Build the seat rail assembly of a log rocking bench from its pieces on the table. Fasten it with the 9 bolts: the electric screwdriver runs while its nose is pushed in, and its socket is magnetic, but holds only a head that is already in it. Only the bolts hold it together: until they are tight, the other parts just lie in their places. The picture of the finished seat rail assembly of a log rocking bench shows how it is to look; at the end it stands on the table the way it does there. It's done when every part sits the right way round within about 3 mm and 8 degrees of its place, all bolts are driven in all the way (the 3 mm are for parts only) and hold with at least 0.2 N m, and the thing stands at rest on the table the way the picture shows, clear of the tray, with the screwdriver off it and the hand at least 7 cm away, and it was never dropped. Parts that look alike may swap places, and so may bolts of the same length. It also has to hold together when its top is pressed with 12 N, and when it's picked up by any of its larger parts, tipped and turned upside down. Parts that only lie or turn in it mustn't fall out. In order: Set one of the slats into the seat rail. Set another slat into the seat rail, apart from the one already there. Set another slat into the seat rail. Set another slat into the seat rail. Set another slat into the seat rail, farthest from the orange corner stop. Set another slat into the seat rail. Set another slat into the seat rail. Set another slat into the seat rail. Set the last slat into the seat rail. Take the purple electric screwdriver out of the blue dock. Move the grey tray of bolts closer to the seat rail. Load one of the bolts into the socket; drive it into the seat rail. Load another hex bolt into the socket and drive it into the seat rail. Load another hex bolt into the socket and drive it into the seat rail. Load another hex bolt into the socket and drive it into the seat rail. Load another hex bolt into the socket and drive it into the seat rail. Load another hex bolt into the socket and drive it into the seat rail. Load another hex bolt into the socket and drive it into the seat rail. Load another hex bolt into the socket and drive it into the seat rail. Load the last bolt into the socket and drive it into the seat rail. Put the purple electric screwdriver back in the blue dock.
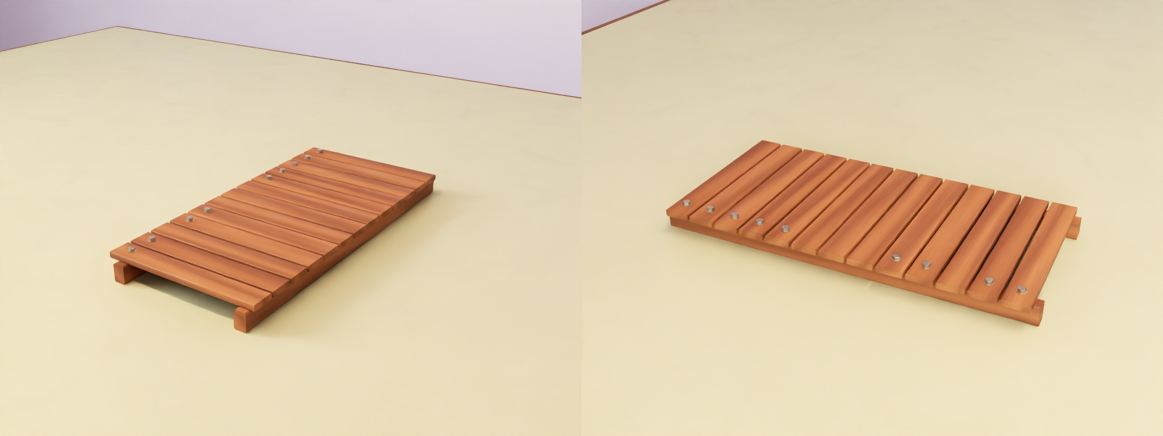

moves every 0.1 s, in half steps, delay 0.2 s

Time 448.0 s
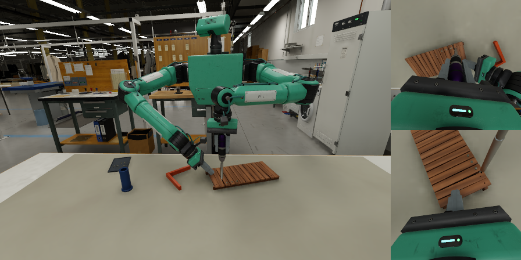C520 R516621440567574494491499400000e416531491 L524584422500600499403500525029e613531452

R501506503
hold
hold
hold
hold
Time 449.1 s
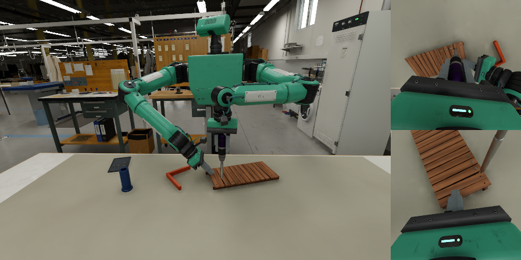C520 R516621440567574494491499400000e416531491 L524584422500600499403500525029e613531452

hold
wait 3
L500502500
L500510500
L500512500
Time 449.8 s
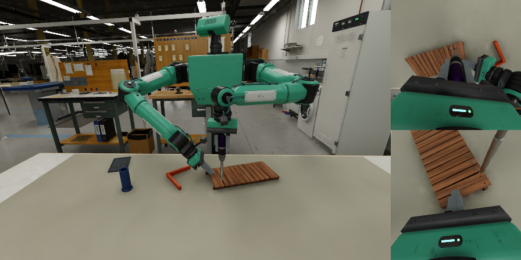C520 R516621440567574494491499400000e416531491 L524584422500600499403500525029e613531452

L498508499
L500504500
hold
L501500503
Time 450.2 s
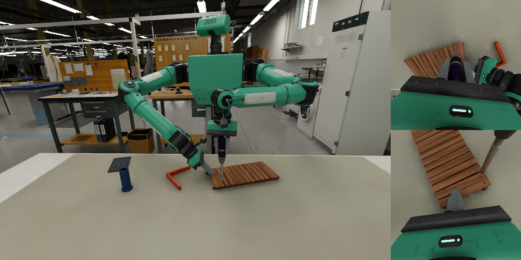C520 R516621440567574494491499400000e416531491 L524587421500600500403500525029e612533452

hold
hold
hold
hold
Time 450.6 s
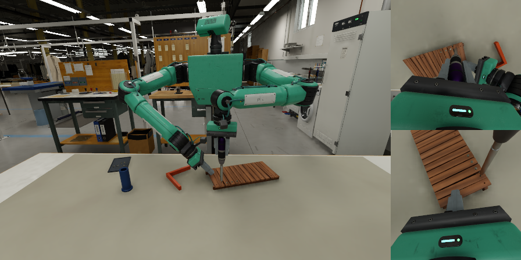C520 R516621440567574494491499400000e416531491 L524588422500600499403500525029e612533452

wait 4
L502500501
L500504500
L500504500
hold
L502500501
